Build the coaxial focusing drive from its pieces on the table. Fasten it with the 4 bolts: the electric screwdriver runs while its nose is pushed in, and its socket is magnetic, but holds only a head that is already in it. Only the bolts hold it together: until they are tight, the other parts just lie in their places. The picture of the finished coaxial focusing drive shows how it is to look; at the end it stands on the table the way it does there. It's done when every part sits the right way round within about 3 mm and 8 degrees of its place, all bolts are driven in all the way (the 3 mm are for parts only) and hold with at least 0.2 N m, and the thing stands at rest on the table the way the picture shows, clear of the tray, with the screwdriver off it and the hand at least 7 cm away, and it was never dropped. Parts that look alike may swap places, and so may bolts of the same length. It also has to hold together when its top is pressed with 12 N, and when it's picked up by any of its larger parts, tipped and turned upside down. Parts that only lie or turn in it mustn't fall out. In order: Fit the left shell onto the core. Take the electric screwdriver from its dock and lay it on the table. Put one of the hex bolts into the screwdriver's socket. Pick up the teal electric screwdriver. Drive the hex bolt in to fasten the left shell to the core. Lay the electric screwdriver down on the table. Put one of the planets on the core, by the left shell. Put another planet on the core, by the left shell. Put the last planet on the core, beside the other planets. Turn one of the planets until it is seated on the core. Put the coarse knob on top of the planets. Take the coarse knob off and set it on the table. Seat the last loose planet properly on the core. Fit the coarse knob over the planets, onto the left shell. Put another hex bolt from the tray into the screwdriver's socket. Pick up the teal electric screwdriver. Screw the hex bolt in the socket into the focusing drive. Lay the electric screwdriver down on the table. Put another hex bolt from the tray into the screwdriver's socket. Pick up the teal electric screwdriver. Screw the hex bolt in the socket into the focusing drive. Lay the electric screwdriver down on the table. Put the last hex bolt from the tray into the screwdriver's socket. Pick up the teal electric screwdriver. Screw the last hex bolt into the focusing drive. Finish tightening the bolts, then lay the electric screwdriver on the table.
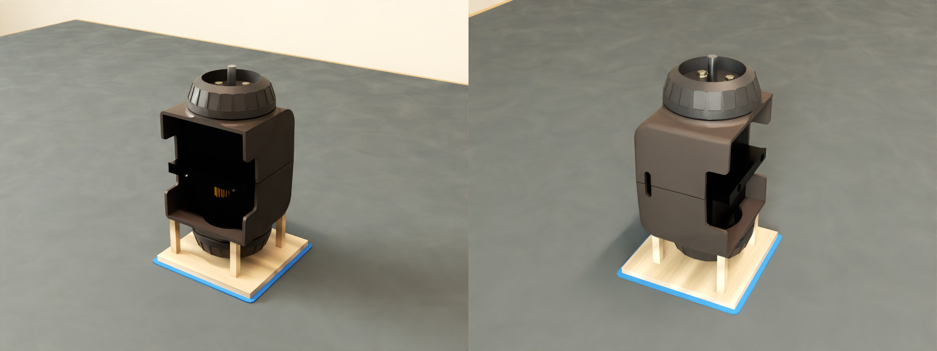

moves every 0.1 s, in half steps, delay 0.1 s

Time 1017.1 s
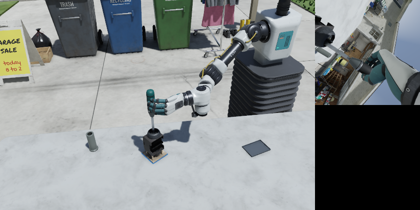C535 R489674494408502538462504408030t515523624i521568625m504568625r487567621l472565610e567685572

Rt502532489
hold
hold
R500504503
Rr501495498
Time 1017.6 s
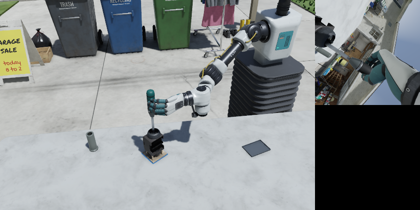C535 R489675494408502538462504408030t515523624i521568625m504568625r487567621l472565610e567685572

hold
hold
hold
Rr500496499
hold
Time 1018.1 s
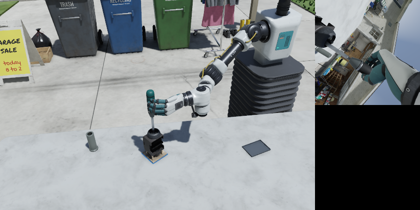C535 R489675494408502538462504408030t515523624i521568625m504568625r488567621l472565610e567685572

R503504503
hold
hold
hold
Rt502534488i499485496
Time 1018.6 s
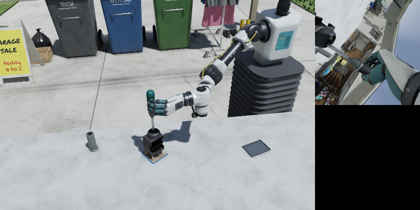C535 R489675494407502538462504407030t515522625i521568625m504567624r487567621l472565610e567685572

R500504506
hold
hold
R503502503r501496499
hold
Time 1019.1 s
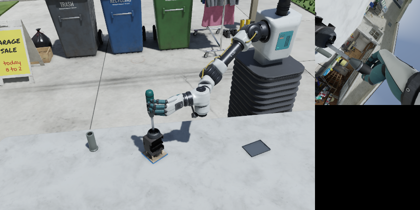C535 R489675494408502538462504408030t514523624i519568625m504567624r487566621l472565610e567685572

Rt504533488
hold
hold
hold
hold
hold
Ri501484495
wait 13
Rt504533488
hold
hold
hold
hold
hold
hold
hold
Rt505533488
hold
hold
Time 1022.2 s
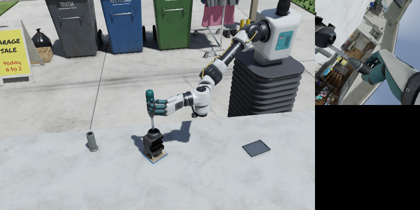C535 R489675494408502538462504408030t515523624i520568625m504567624r488566621l472565610e567685572

hold
hold
hold
hold
hold
hold
hold
hold
Rr500497499
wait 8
Rm501489496
hold
hold
Rm500489496
hold
hold
R503498503
R503490503
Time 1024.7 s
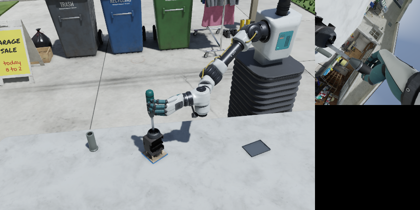C535 R489675494408502538462504408030t515523624i520568625m505568625r488567621l472565610e567685572

R501484504
R500482503
R501478504i499483495
R504472504
R506462503
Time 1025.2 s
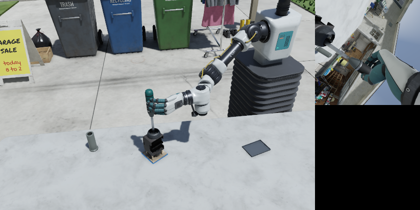C535 R489674494408503538462505408030t517523624i521568625m505567625r488566621l472565610e566685572

R507462502t501532489
R510472493
R515484486t498532489i500481494
R519494482
R518496484t497532489
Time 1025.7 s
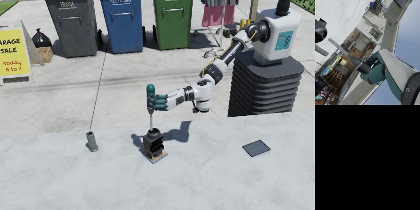C535 R490668493408503538462504408029t519524624i520569625m505567624r488565621l472565610e568683569

R512496492
hold
hold
Rt498532489
hold
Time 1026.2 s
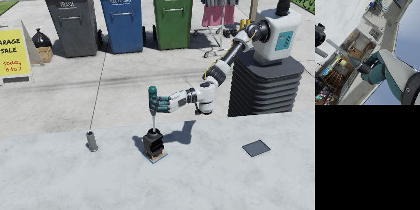C535 R492668490408503538462504408030t518524624i520569625m505567625r488565621l472565610e570684566

hold
hold
Rt498532489i501482495
hold
Rr500498500
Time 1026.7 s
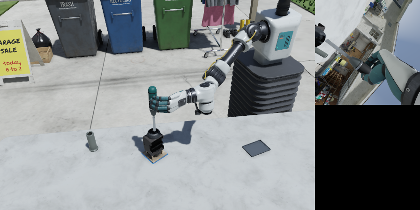C535 R492668490408503538462504408030t517523624i520569625m505567625r488565621l472565610e570684566

hold
hold
Rr500496499
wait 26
Rr501496499
hold
hold
hold
hold
Rr500497499
hold
hold
hold
Ri499482494
hold
hold
hold
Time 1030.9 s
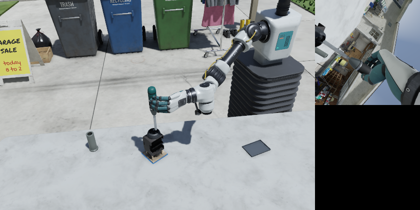C535 R492668490408503538462504408030t516523624i521568625m505567625r488566621l472565610e570684566

Rt499533488i499483494
hold
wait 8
Ri499483495
hold
hold
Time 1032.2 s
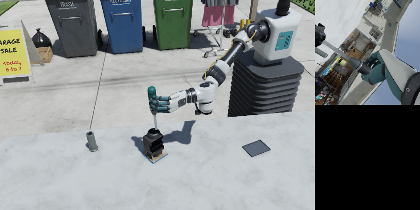C535 R492668490408503538462504408030t515523624i521568625m505568625r488567621l472565610e570684566

Rt500532489
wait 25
Rt501533488
hold
hold
hold
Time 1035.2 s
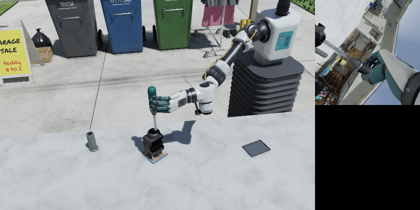C535 R492668490408503538462504408030t516523624i521568625m505568625r488566621l472565610e570684566

hold
hold
hold
hold
hold
hold
hold
Rt500532488
hold
hold
hold
Rm500488495
hold
hold
hold
hold
hold
hold
hold
hold
hold
Rt499532489
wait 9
Rr500498500
hold
hold
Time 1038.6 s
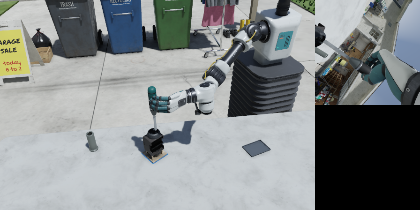C535 R492668490408503538462504408030t515523624i521568625m505568625r488567621l472565610e570684566

Rr500496499
hold
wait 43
Rt498532488
hold
Rt498532489
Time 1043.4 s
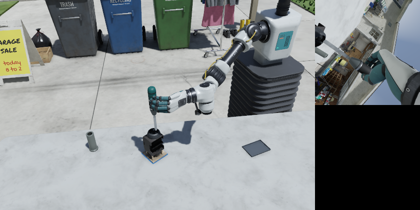C535 R492668490408503538462504408030t515523624i521568625m505568625r488566622l472565610e570684566

Rt499532489
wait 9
R503496506
R501500510
R501502513
R501504513
R502504509
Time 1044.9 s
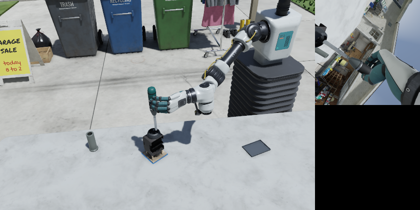C535 R492669491408503538462504408030t515523624i521568625m505568625r488566622l472565610e570684567

R501506504
R503506503
R503506503
R503504503
hold
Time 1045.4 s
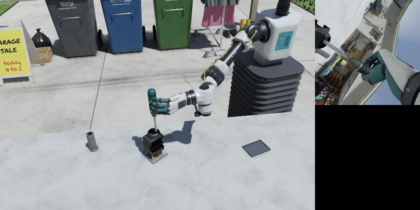C535 R492672491408503538462504408030t515523624i521568625m505568625r488566622l472565610e569685568

hold
R503492506
hold
hold
hold
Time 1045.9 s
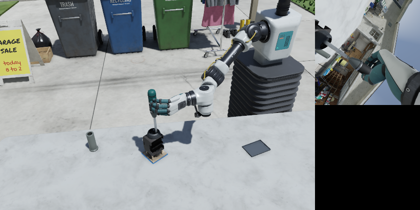C535 R492673491408503538462504408030t515523624i521568625m505568625r488566622l472565610e569685569

hold
Rt500532489
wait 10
R503494503
R501494501
R501496499
hold
hold
R501496504
